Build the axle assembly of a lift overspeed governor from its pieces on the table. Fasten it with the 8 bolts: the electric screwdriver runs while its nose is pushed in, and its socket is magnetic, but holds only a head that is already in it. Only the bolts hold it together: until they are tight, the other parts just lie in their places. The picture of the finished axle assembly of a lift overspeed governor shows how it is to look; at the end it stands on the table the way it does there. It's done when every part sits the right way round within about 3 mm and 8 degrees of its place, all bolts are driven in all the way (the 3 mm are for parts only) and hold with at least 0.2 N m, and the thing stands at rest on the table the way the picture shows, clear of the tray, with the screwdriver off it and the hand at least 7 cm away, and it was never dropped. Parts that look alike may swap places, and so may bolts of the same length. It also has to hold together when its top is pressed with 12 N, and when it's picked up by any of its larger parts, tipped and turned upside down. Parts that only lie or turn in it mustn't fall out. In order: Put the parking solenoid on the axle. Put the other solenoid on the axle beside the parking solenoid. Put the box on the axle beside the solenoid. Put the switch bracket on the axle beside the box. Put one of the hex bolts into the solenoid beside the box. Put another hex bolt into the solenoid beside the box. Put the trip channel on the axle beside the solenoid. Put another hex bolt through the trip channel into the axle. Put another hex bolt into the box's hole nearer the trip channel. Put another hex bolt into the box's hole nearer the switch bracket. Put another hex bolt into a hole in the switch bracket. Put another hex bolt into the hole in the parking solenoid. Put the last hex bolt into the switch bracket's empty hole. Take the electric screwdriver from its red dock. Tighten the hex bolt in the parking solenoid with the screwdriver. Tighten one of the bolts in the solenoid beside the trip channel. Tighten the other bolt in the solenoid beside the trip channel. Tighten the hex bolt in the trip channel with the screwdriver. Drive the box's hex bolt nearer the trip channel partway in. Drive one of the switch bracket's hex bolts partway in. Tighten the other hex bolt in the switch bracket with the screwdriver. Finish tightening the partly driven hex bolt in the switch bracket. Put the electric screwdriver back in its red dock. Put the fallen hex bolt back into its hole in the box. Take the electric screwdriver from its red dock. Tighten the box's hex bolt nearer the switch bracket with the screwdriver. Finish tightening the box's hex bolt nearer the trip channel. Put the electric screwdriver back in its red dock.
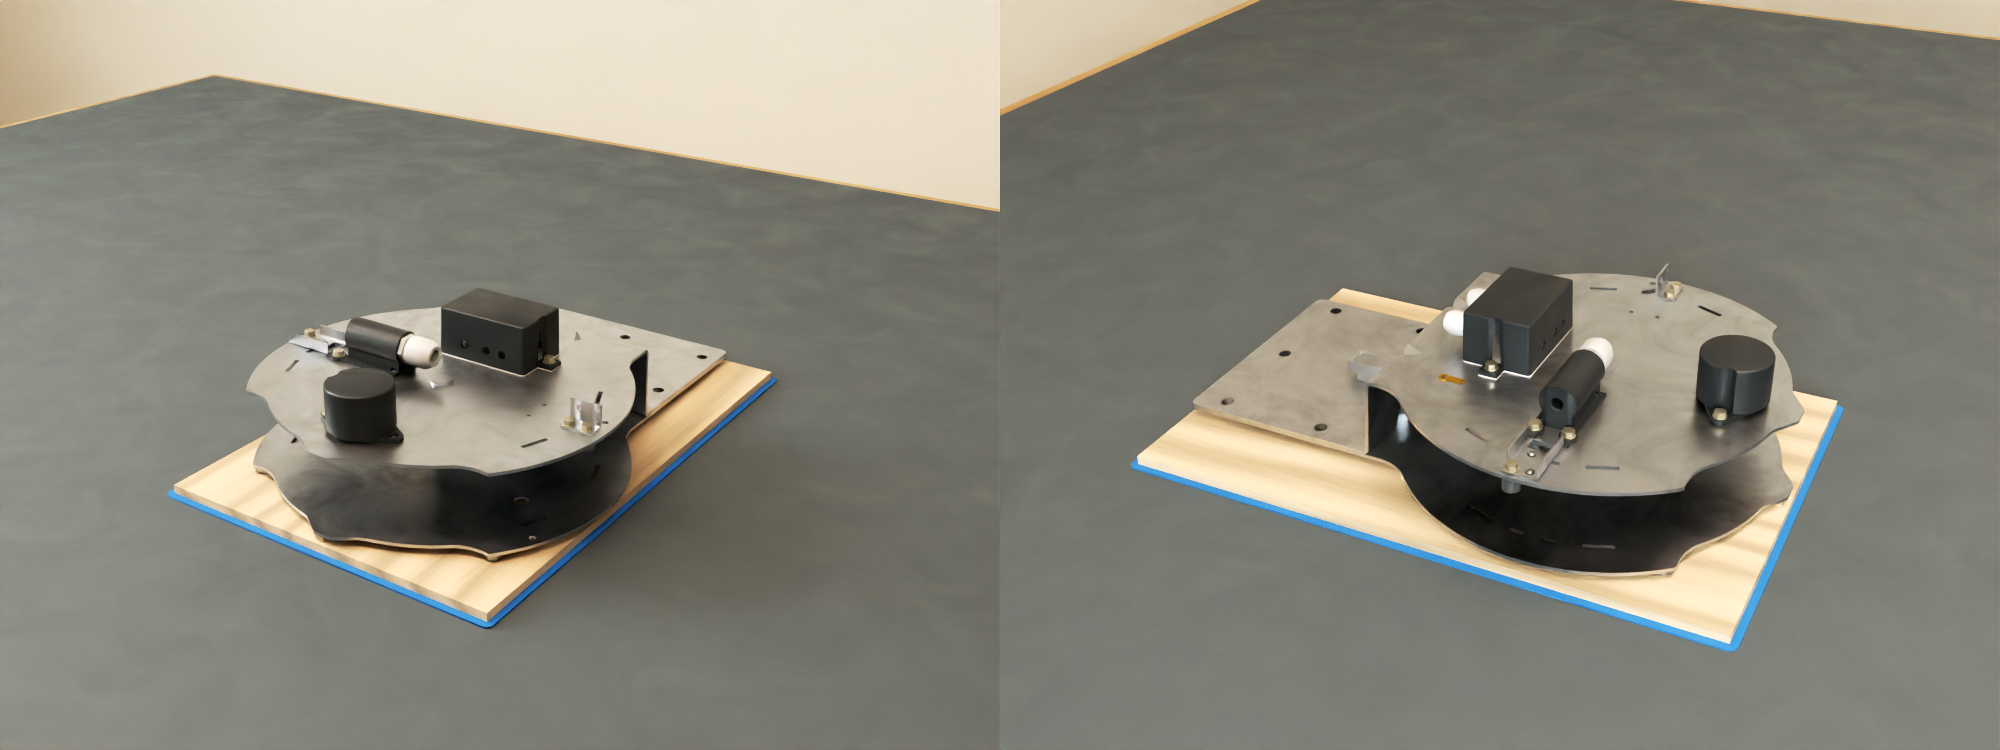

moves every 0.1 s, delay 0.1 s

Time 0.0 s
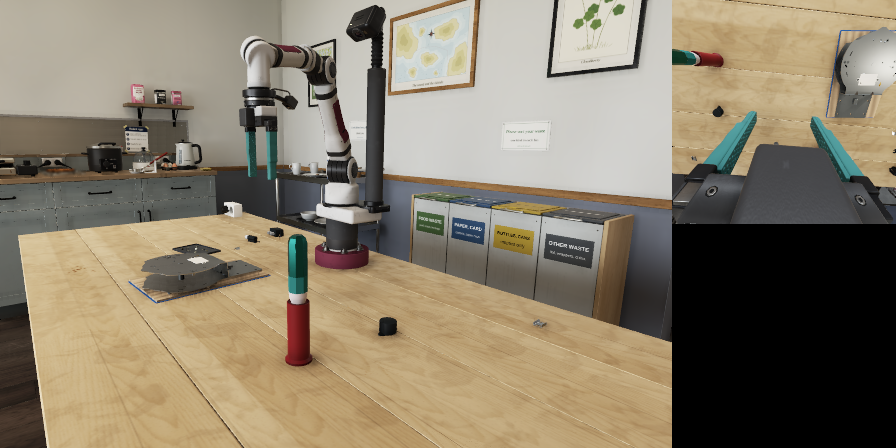C510 R460517480501600501439500579080

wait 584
R501498500
R502493500
R508492500500498499471
R521497500501497499500
R533505498502496499500
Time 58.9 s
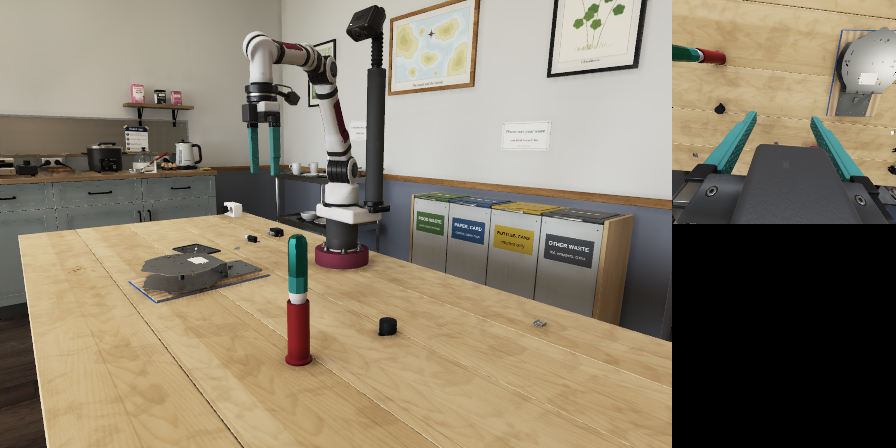C510 R463514480501600501438500578080

R542514495502495498500
R545521491502495497500
R545526488502496498500
R543529485501496498500
R540531481501496497500
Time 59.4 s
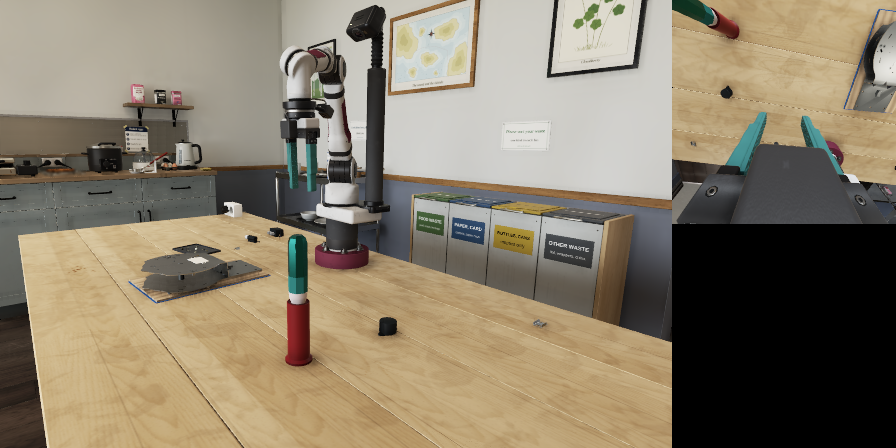C510 R485524476503600505432498573051

R537533478501497497500
R535536477501497498500
R534536476500497498500
R534536475500497498500
R534536474500497498500
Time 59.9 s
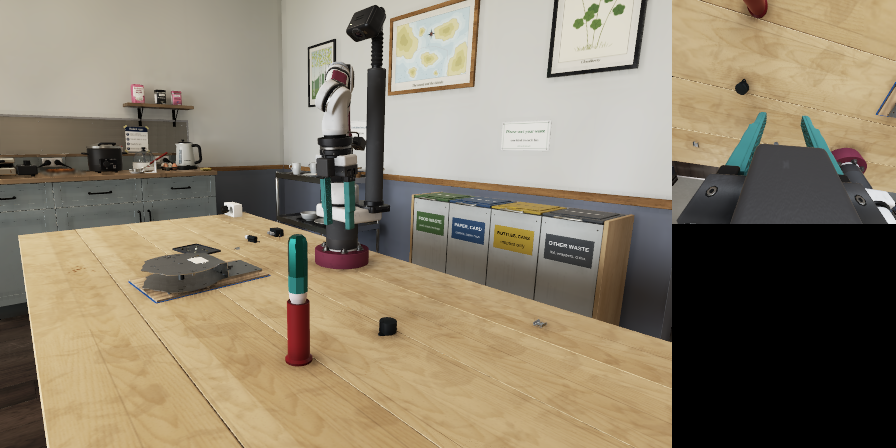C510 R504542465505600508427498569051

R533538474500497498500
R531540475499498498500
R529543476499498498500
R527544479499497498500
R522546482
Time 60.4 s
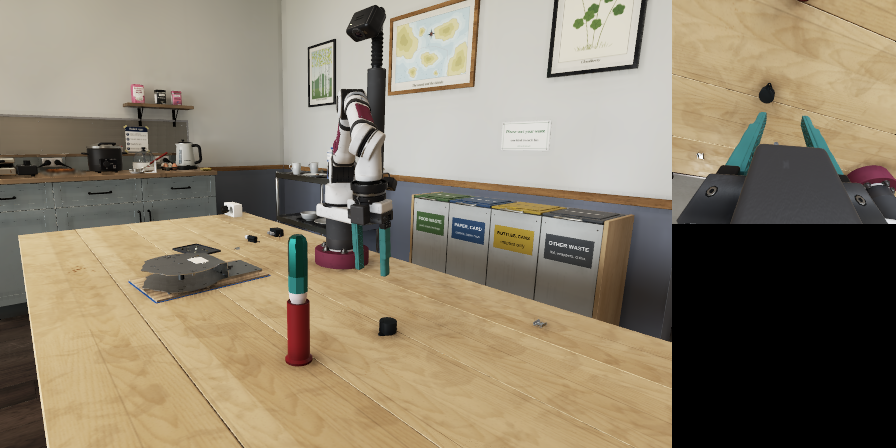C510 R521563452507599511424498565051

R516544487499498499500
R509537492
R505528496499499499500
R502518498
R500509500
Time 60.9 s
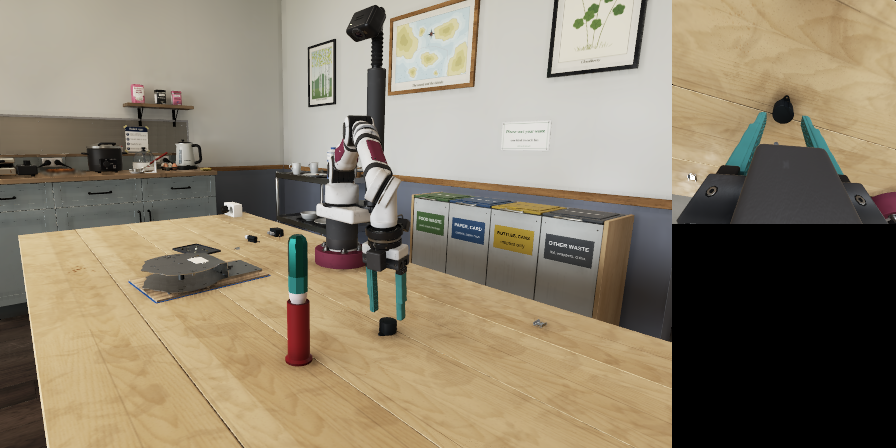C510 R527582448507599511422499562051

R500504500
R500501500
hold
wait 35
R500501500
R501505500
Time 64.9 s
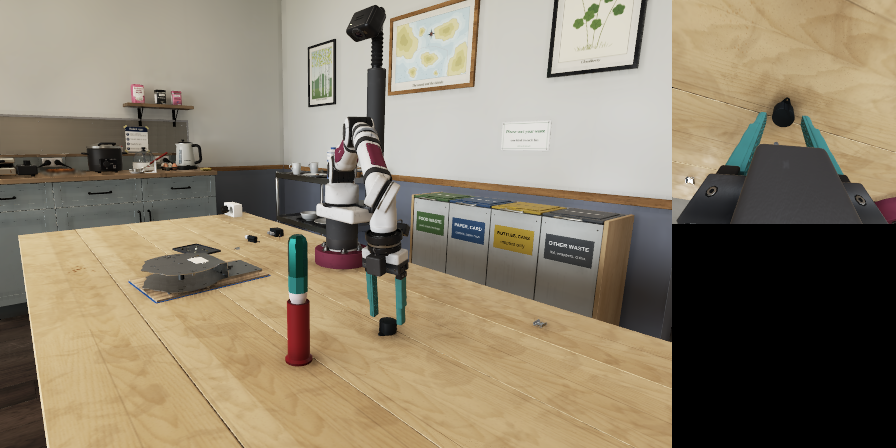C510 R527583448508599510422500563051

R501509500
R501511501
R500511501
R500509501
R500506500
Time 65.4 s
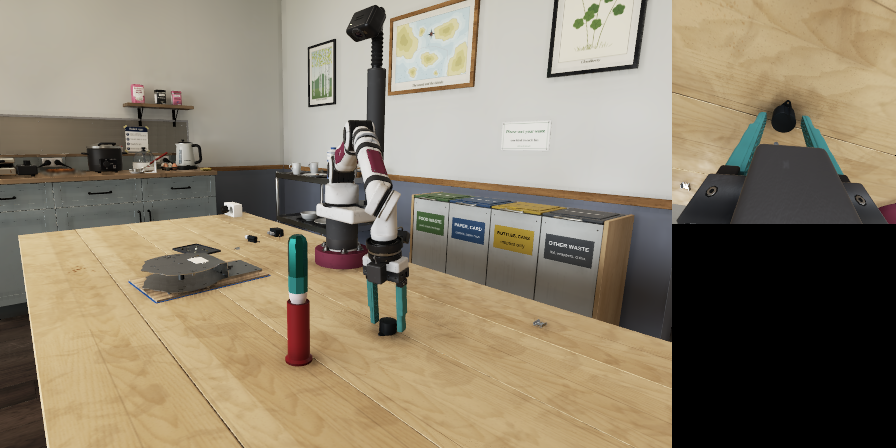C510 R527588448508599510422500562051

R501503500
hold
hold
R500500500500500500492
hold
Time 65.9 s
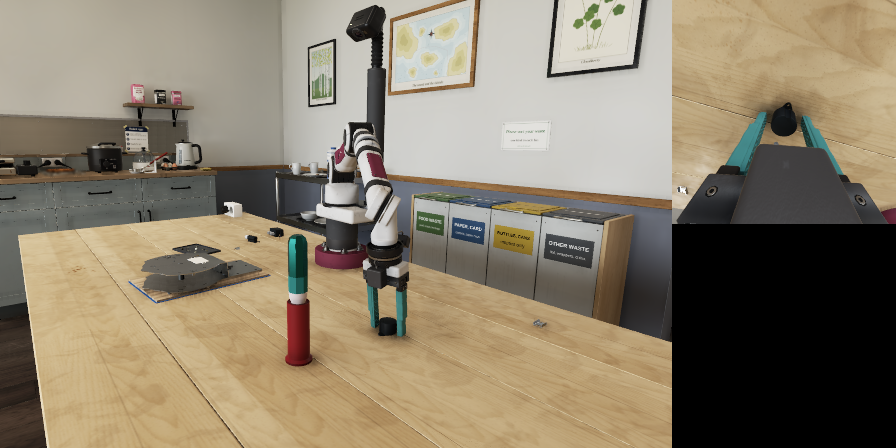C510 R528589448508599510422500563051

R500500500500500500492
R500500500500500500492
hold
R500500500500500500492
hold
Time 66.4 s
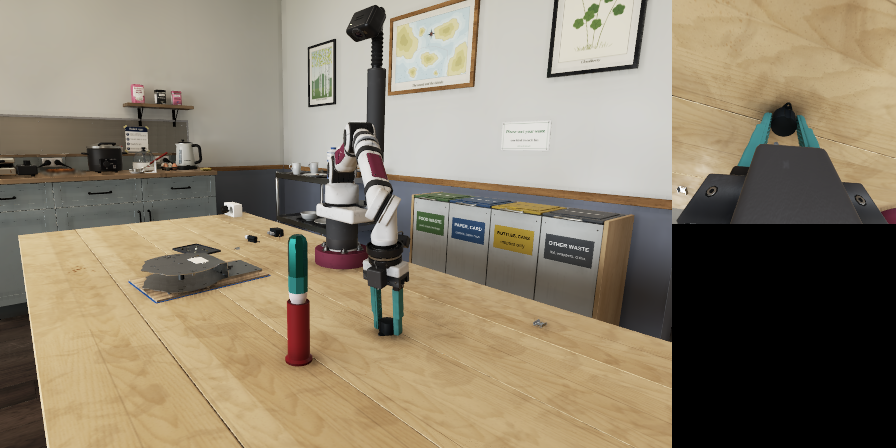C510 R528590448508599510422500562034

R500500500500500500492
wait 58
R500498500
R500493500
R497487502500502500500
R487481505500508500500
R476479509500513500500
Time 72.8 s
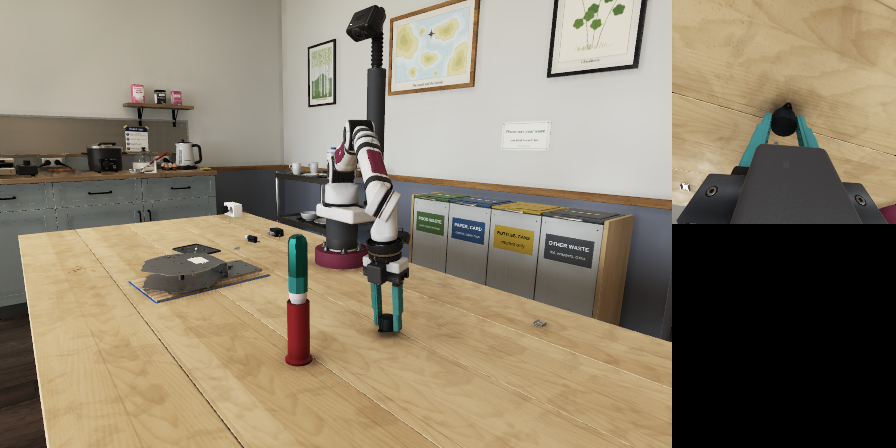C510 R527587448508599510423500563034

R464480513501515500500
R455483516501516500500
R452486518501515501500
R451489519501514501500
R451491520501514501500
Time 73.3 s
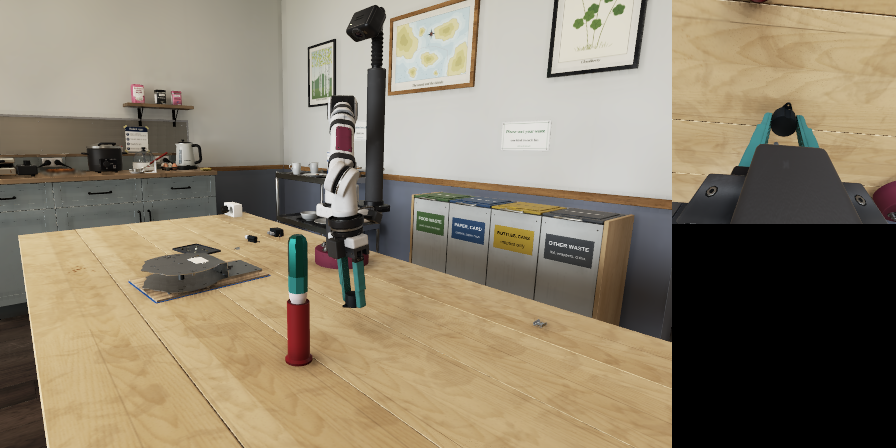C510 R508577455511599507442501581034

R451492521501514501500
R451493521501514501500
R450494520501513500500
R450495521501513500500
R450496522501513501500
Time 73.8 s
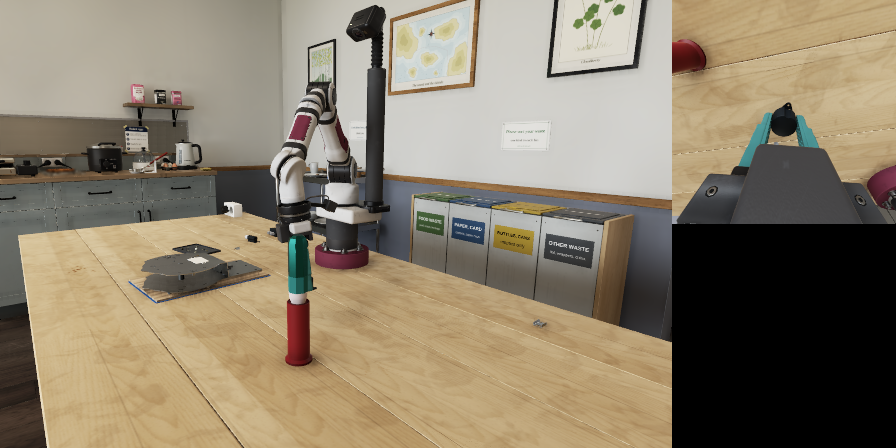C510 R482573465513599504464501593034

R449497522501513501500
R448496521501513501500
R448495521501513501500
R449495521501513501500
R449496520501513501500
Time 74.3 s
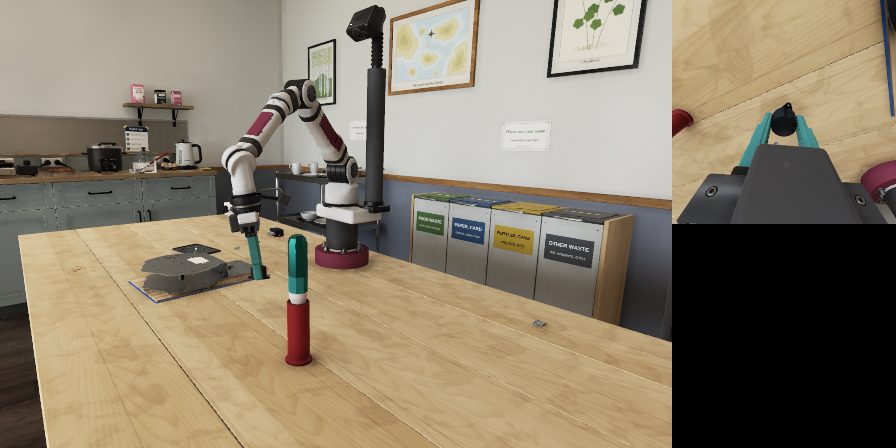C510 R457571475514599502485500599034

R449497520501513501500
R450496520500513501500
R450496521500513501500
R450497522501513501500
R451499522501513501500
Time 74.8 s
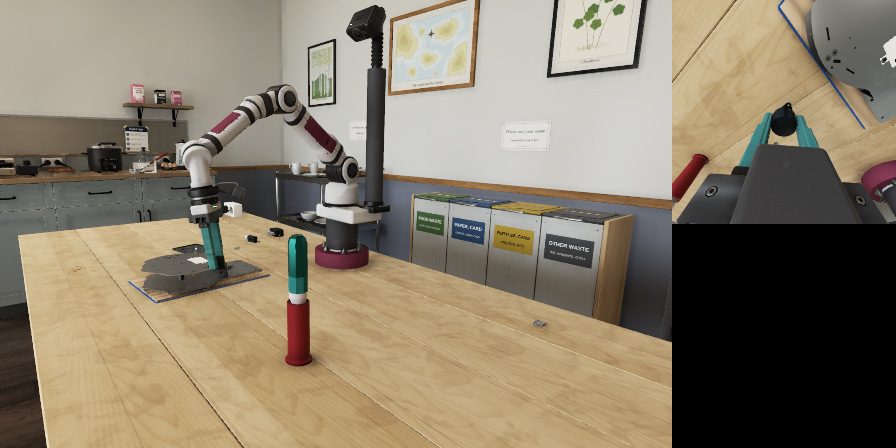C510 R428568486514599498512500599034

R450500523500513501500
R450500524500513501500
R449501524501514501500
R450502524501515501500
R454504523500516502500
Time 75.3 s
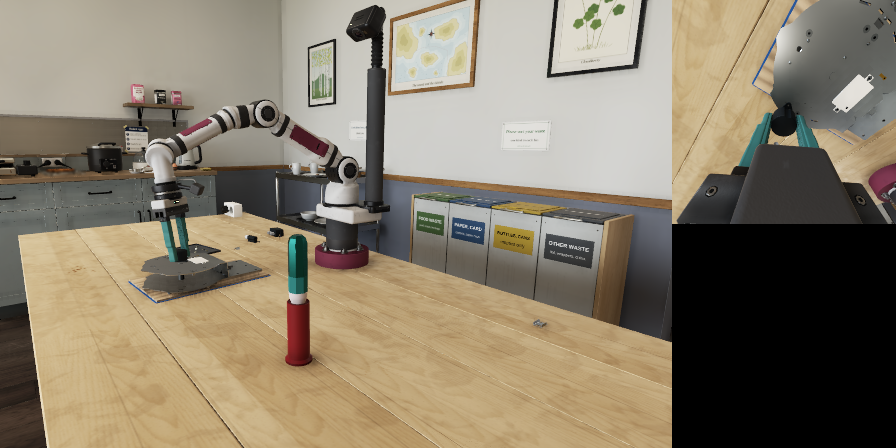C510 R402568499514599496536499593034

R460506521500515502500
R471511515500513501500
R483514508500509501500
R493513504500504501500
R498509501
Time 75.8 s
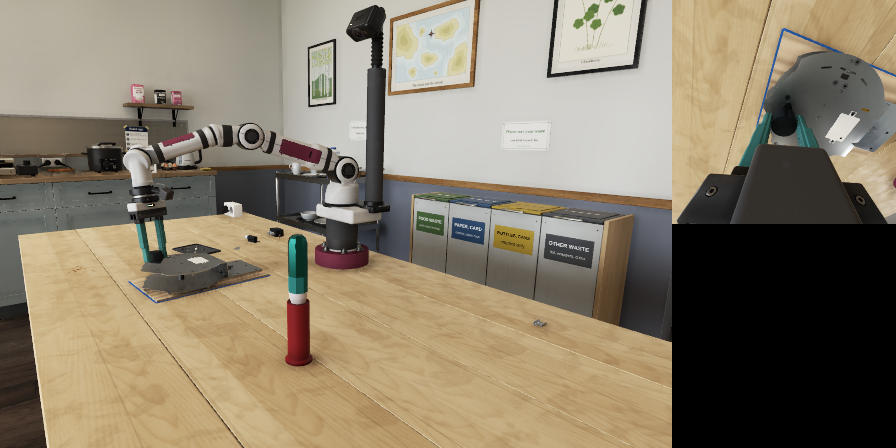C510 R385571507512599493556499583034

R500504500
hold
hold
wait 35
R500501500
R499503500
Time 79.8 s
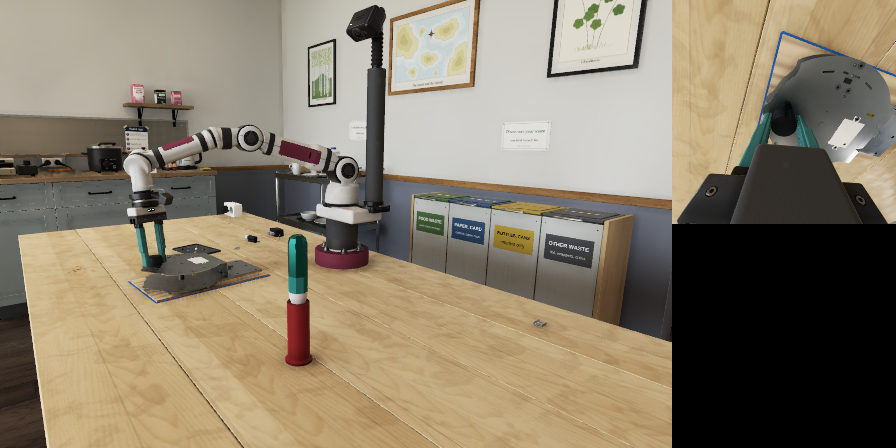C510 R383574508511599493558499582034

R499504500
R500503500
hold
R500501500
R500501500
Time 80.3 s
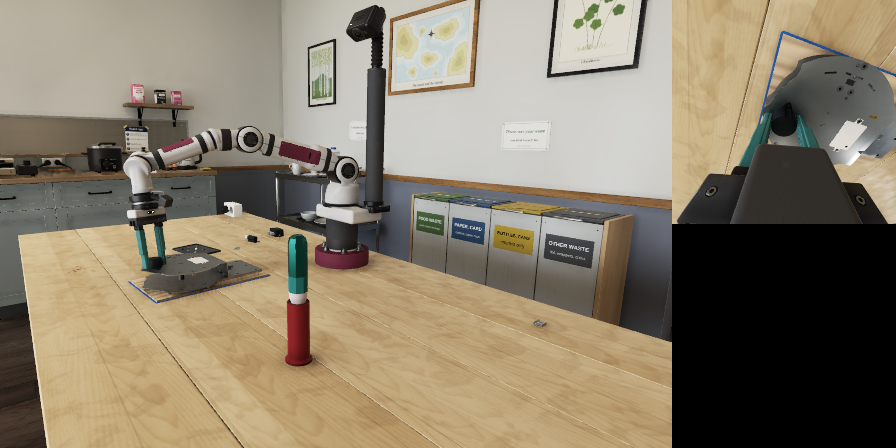C510 R383576508511599493558499582034

hold
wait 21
R500501500500500500514
R500501500500500500508
hold
R500500500
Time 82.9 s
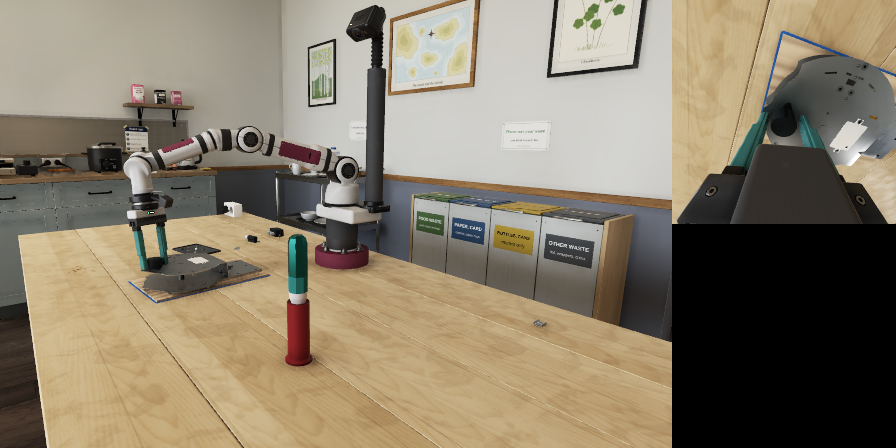C510 R383576508511599493558499582048

hold
hold
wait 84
R500498500
R500494500
R500490499
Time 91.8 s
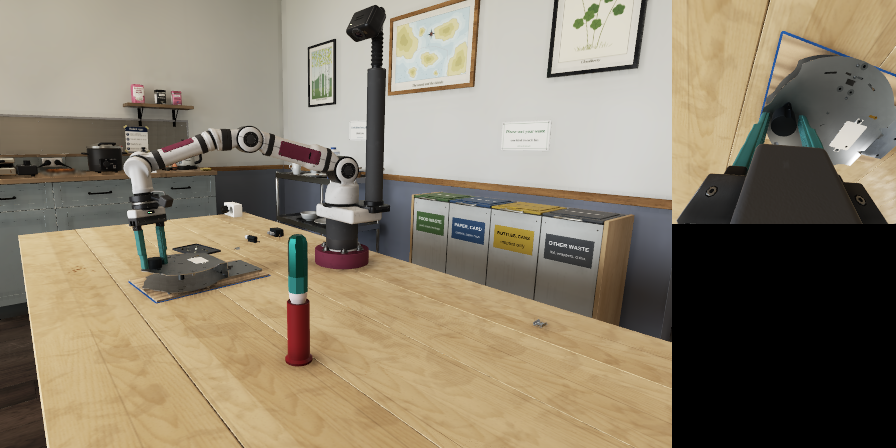C510 R383575508511599493558499582042

R500486500
R500484501
R500483503
R501483509500500499491
R504487523
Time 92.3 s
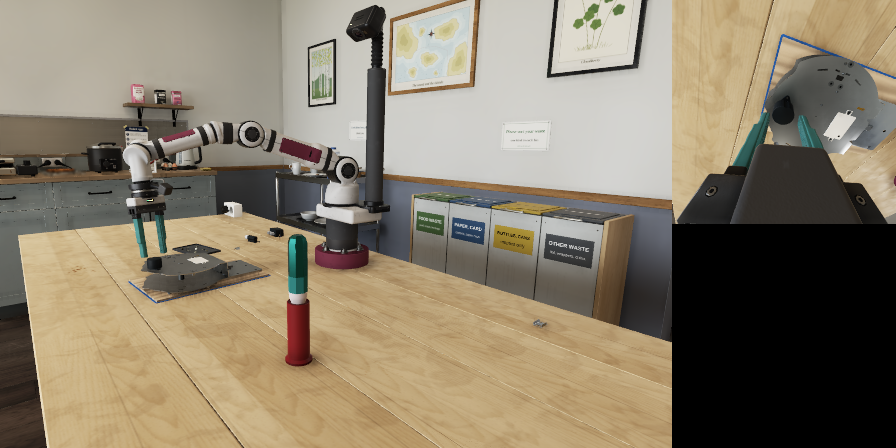C510 R383567509511599493558500582042

R507492537499500499500
R509495547
R509498552500500498500
R510499553500500498500
R512500553500501498500
